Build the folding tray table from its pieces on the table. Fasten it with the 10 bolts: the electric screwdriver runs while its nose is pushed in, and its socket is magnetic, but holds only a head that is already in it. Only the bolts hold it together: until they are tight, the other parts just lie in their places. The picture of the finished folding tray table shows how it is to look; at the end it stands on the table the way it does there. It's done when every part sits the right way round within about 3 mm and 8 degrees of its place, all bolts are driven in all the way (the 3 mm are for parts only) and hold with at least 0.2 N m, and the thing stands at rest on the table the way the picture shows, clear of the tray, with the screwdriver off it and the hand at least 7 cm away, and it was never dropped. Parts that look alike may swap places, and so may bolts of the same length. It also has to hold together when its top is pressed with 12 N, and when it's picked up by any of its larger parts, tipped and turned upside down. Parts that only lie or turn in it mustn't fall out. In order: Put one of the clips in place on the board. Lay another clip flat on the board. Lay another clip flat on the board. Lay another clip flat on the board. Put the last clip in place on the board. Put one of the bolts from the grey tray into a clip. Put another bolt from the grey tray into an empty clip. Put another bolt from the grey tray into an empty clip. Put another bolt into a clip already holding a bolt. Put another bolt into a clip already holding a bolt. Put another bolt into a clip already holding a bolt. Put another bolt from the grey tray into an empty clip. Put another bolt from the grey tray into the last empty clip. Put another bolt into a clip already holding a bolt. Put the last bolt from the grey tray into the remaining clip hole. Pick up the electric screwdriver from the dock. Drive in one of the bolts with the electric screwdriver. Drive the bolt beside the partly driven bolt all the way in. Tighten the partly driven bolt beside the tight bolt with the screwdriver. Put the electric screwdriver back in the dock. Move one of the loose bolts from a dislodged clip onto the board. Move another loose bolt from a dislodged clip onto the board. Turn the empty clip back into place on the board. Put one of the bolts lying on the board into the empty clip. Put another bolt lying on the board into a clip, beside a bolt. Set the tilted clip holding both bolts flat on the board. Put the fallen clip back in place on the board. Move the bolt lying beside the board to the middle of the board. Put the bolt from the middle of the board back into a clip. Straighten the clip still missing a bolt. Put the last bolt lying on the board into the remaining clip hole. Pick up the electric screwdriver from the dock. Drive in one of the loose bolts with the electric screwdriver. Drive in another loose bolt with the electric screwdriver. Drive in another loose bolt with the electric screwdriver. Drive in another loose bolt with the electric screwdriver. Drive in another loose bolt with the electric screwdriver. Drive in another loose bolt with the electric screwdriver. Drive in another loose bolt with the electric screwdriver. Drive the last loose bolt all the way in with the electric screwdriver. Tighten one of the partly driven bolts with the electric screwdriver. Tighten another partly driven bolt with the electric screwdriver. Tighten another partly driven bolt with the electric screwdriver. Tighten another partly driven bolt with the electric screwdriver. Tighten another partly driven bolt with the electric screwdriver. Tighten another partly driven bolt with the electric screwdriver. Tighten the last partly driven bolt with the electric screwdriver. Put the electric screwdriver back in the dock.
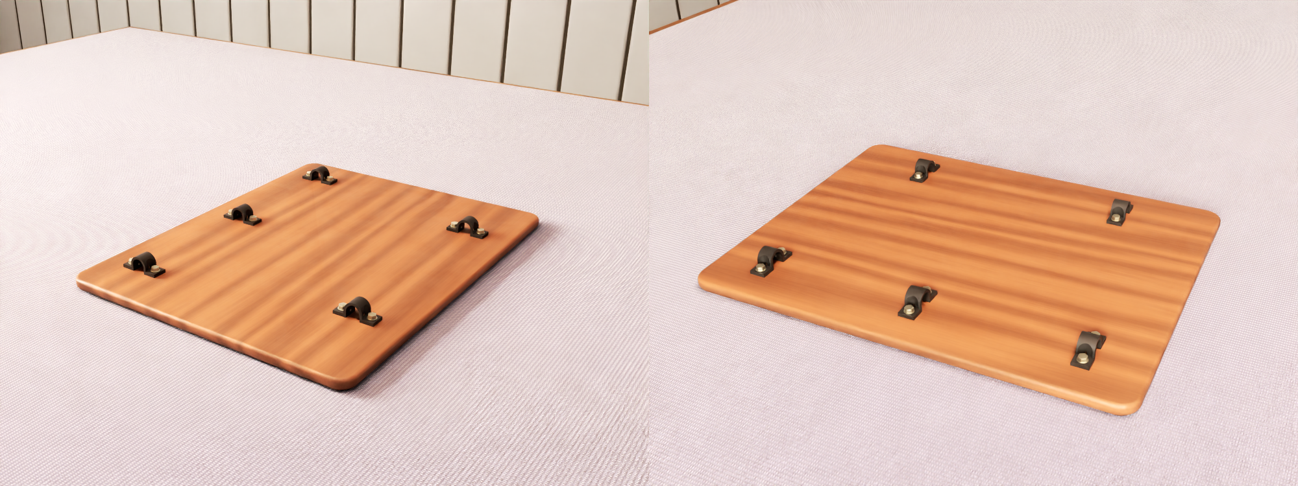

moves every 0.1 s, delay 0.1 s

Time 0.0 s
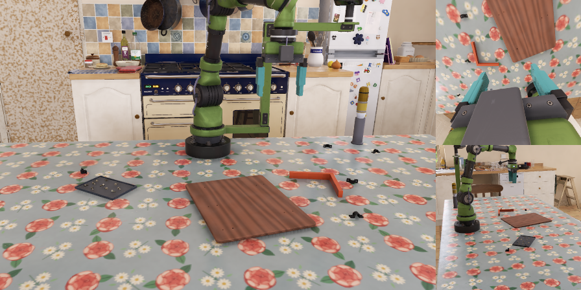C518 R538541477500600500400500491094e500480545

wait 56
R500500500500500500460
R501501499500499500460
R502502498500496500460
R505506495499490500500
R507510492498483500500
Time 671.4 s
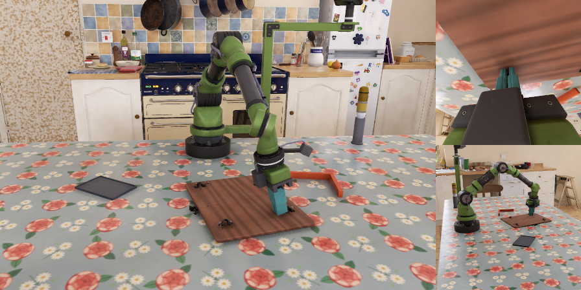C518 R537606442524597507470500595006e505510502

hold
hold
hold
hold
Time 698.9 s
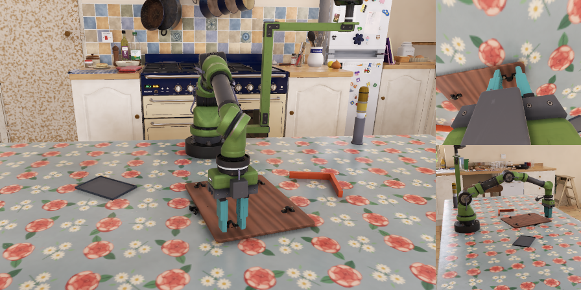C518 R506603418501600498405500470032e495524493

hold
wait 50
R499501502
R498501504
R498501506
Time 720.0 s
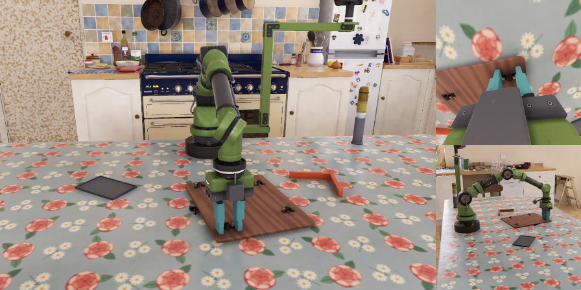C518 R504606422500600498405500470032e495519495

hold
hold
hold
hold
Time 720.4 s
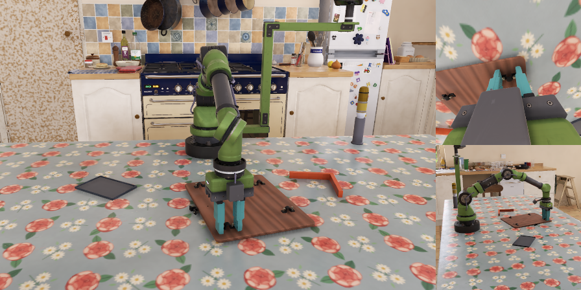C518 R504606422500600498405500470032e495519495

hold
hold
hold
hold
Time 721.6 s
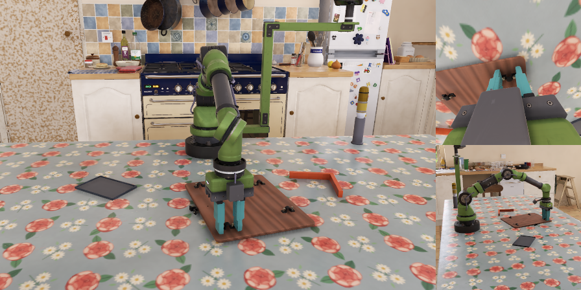C518 R504606422500600498405500470032e495519495

hold
hold
hold
R499500500500500500514
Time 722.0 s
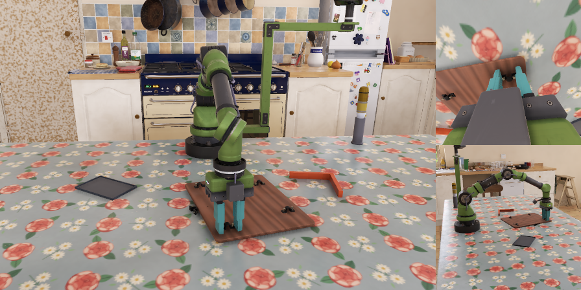C518 R504606422500600498405500470032e495519495

R499500500500500500512
hold
hold
hold
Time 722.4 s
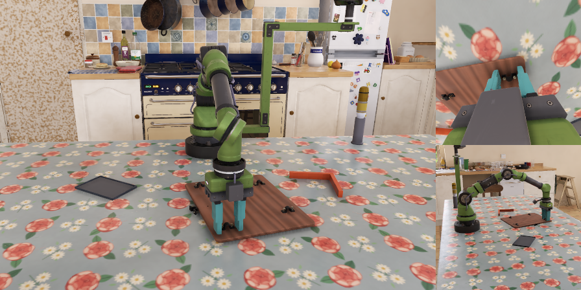C518 R504606422500600498405500470046e495519495

hold
hold
hold
hold
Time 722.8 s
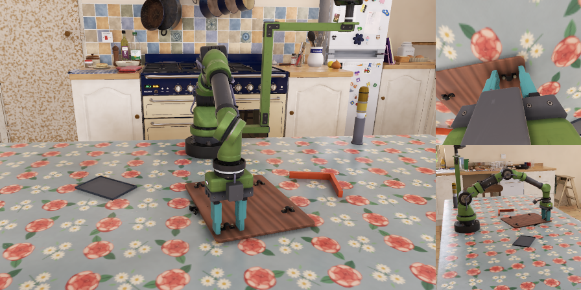C518 R504606422500600498405500470044e495519495

hold
hold
hold
hold
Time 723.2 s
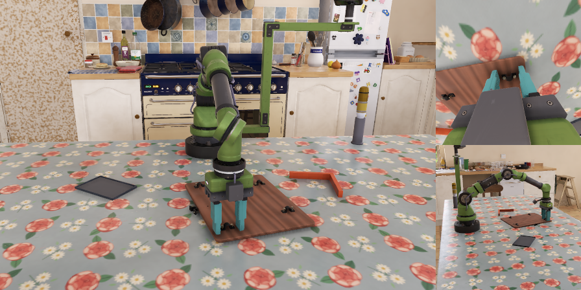C518 R504606422500600498405500470044e495519495

hold
hold
hold
hold
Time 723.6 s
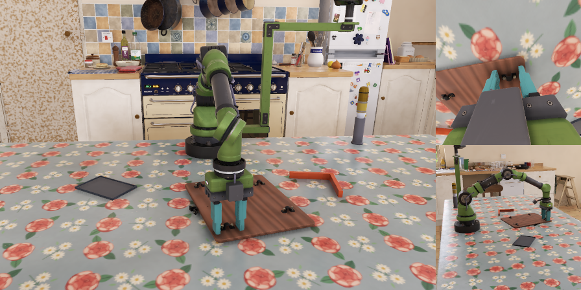C518 R504606422500600498405500470044e495519495

hold
hold
hold
hold
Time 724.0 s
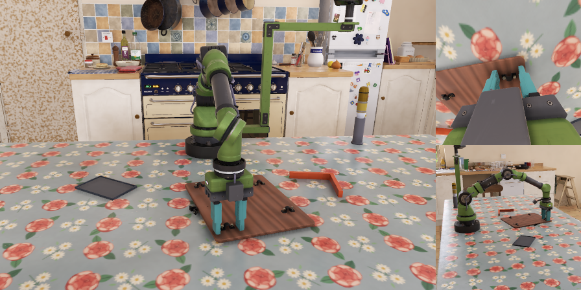C518 R504606422500600498405500470044e495519495

hold
hold
hold
hold
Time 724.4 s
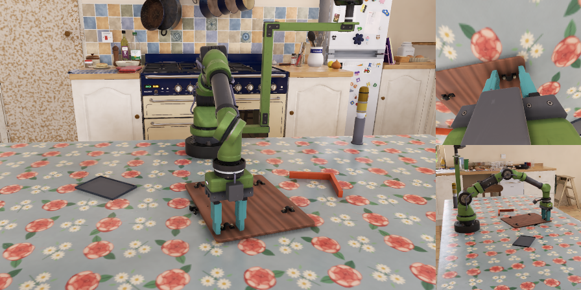C518 R504606422500600498405500470044e495519495

hold
hold
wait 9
R500499500
R501497500
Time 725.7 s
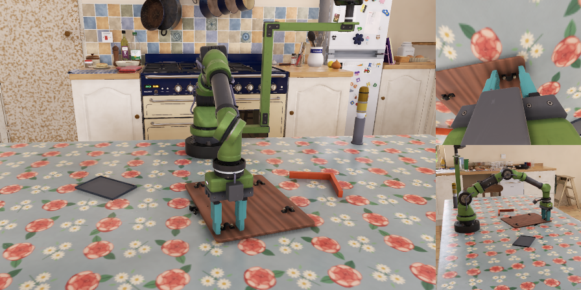C518 R504606422500600498405500470044e495519495

R500494500
R500492500
R500491500
R500491500
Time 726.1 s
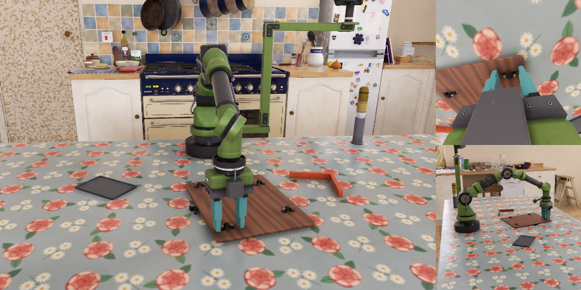C518 R504604422500600498405500470044e495518496

R500491500
R500492499
R499493500
R495494504501500501500
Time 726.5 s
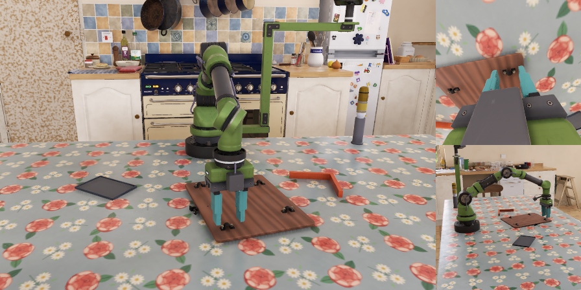C518 R504601422500600498405500470044e495517496

R488495509503500502500
R476497518507500503500
R465498526511500503500
R461499531512500503500
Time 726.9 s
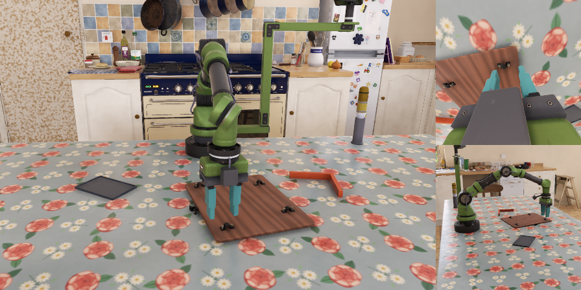C518 R497598428497600505405499470044e492514498

R464501531511500503500
R475504522508500502500
R487506513505500502500
R496507506503500501500
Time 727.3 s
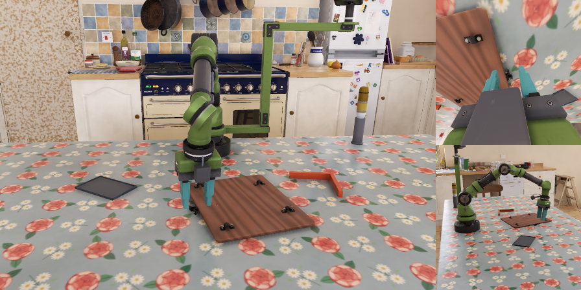C518 R484599439494598518405500470044e489511499

R499507501
hold
hold
hold
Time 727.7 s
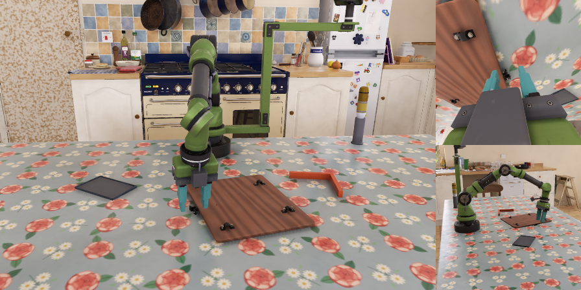C518 R484601439494598520405500470044e489513499

R500500500
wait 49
R500500500500500500497
R500500500500501500500
R500500501499503500500
R499501502498510501507
R498501503497518502500
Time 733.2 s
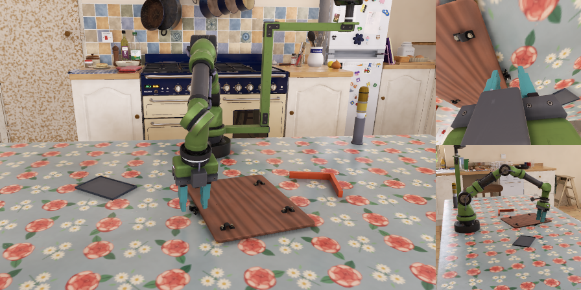C518 R484601440494598519404500473041e489512499

R497502504496527502500
R496503505495535502500
R495503505494541502500
R495503505494544502500
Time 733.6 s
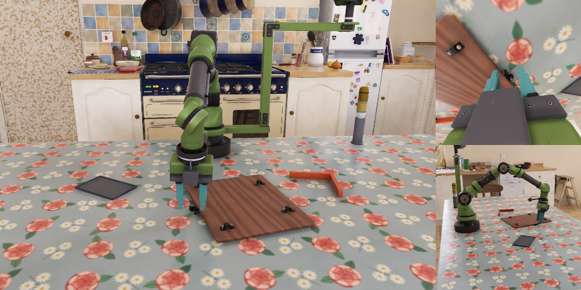C518 R482603441499599514402496517041e489508502

R495502506495544501500
R495502506496542500500
R496502505497535499500
R497502504498527499500
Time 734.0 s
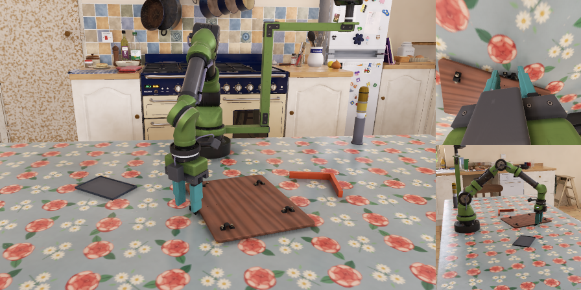C518 R480603444503600507426498567041e490505504

R498501502499517500500
R499501501499509500500
hold
hold
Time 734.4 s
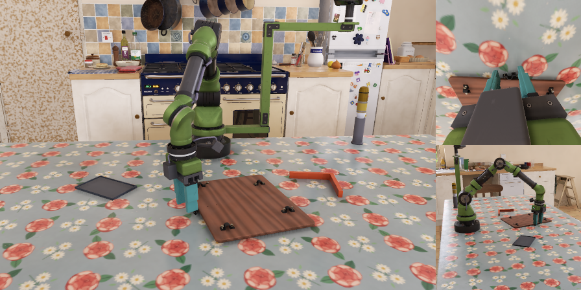C518 R480604445506600503448500585041e491503506

hold
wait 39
R501501501
R503502501
R503503501500499500500
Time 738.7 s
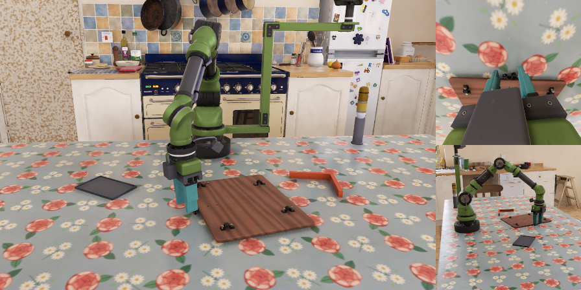C518 R480604445506600503448500585041e491503506

R502504501
R501503501
R501502500
R501502500
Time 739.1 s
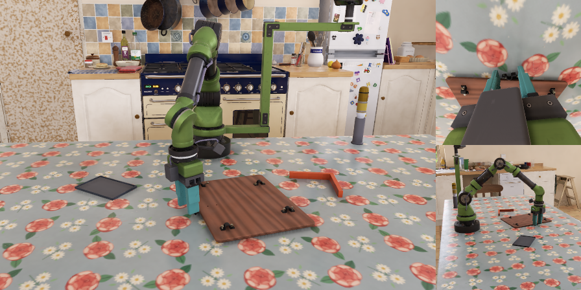C518 R481606445506600503447500585041e491504505

R500502500
R500502500
R500502500
R500502500
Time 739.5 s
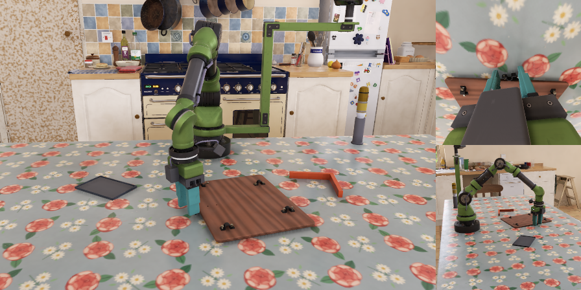C518 R481606445506600503447500585041e491504505

R500502500
R500502500
R500502500
R500502500
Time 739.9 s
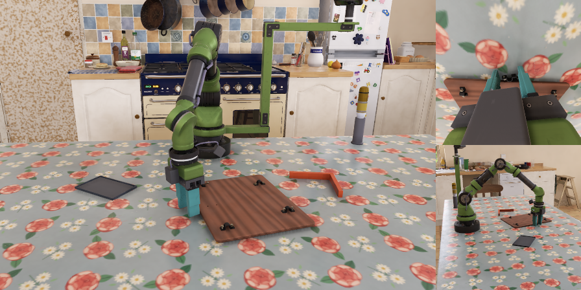C518 R481607445506600503447500585041e491504505

R500502500
hold
R500502500
hold
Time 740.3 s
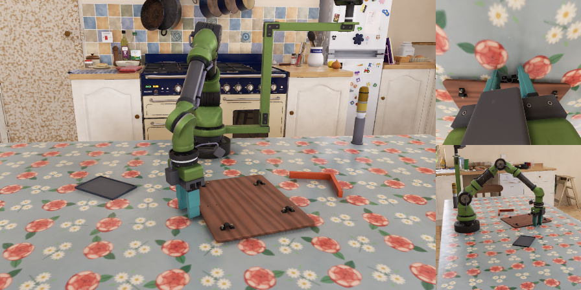C518 R481608445506600503447500585041e491505504

R500502500
hold
R500502500
R500502500
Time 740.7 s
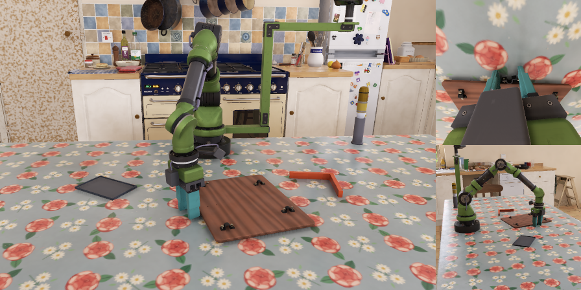C518 R481609445506600503447500585041e491505504

R500500500500500500481
hold
hold
hold
hold
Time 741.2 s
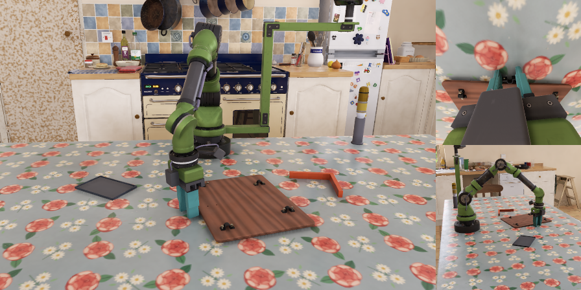C518 R481609445506600503447500585032e491505504

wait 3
R500499500
R499499499
R496498498
R492499497
R489499495
R487500493
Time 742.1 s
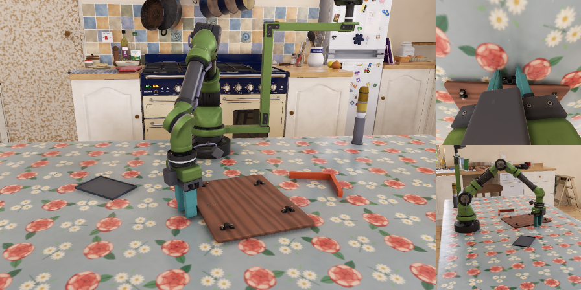C518 R478608444506600503447500585032e490506504

R486500493
R486501494
R490501495
R494502497
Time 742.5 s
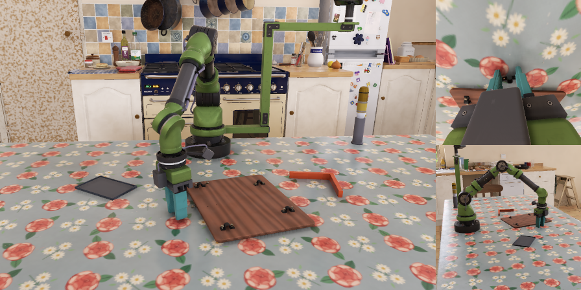C518 R473608442506600503447500585032e487508502

hold
R499501500500500500514
R500500500500500500512
hold
hold
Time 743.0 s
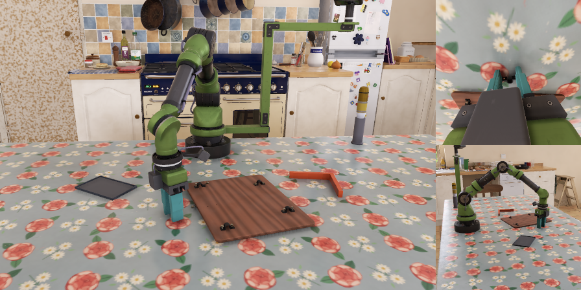C518 R472609441506600503447500585032e487509501

hold
hold
hold
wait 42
R500499500500500501500
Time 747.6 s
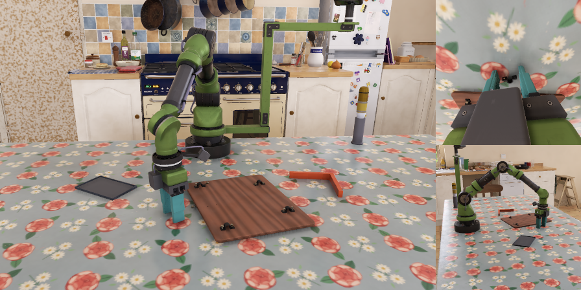C518 R472609441506600503447500585044e487509501

R501498500499500502500
R501497501497500503500
R502498502496500505500
R503499502496500507500
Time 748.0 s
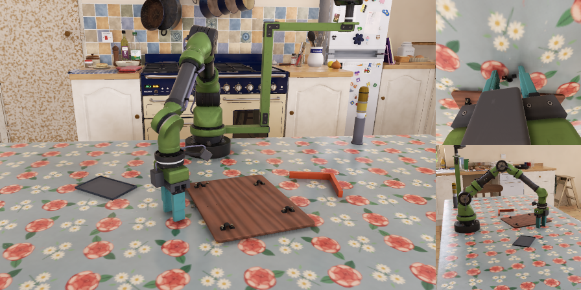C518 R472608442501600500447500585044e489506503

R503499502496500507500
R503499502496500507500
R503499502495500507500
R504499502495501507500
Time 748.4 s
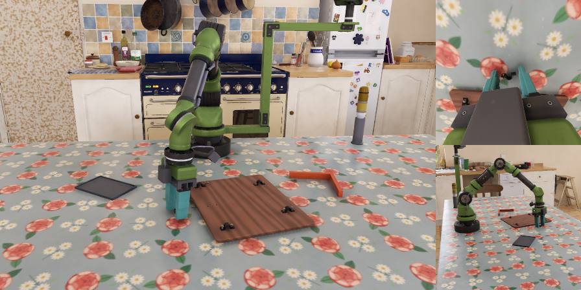C518 R473607442490599494447500585044e495503506

R503499502496501507500
R503499502496500507500
R503499502496500507500
R503499502496500507500
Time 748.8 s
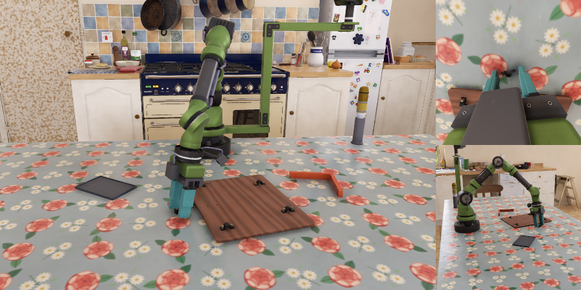C518 R475607443480597488447500585044e502502508

R503499502496500506500
R503499502496500506500
R502500501
hold
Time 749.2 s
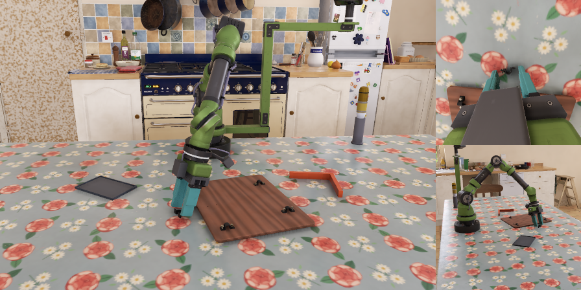C518 R476607444473595483447500585044e507501510

R500501500
R500502500
hold
R500502500
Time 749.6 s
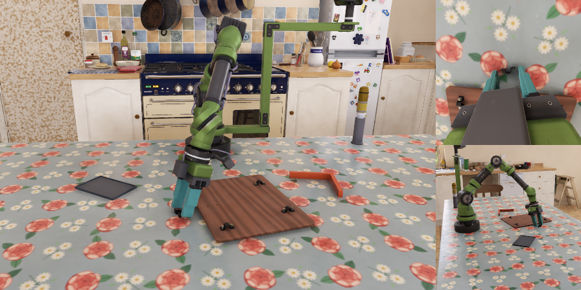C518 R476607444473595483448500585044e507502510

R500502500
R500502500
R500502500
R500502500500500500478
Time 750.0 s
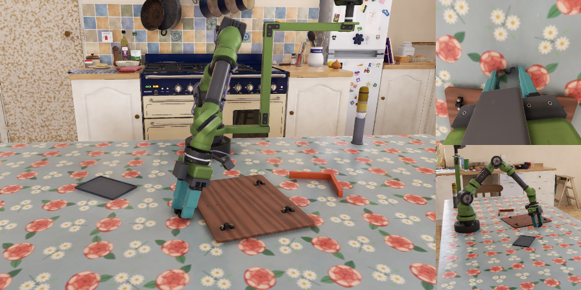C518 R476608444473595483448500585044e507502510

hold
hold
hold
hold
R500500500
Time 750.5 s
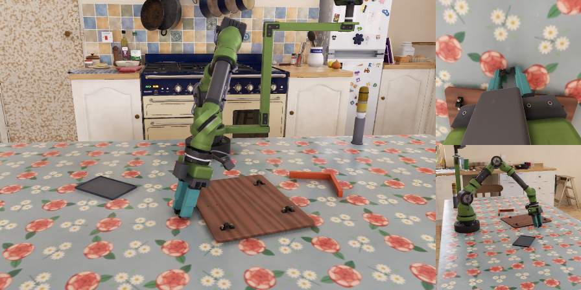C518 R476608444472595483448500585031e508502510

hold
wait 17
R500498500
R500495500
R500492500
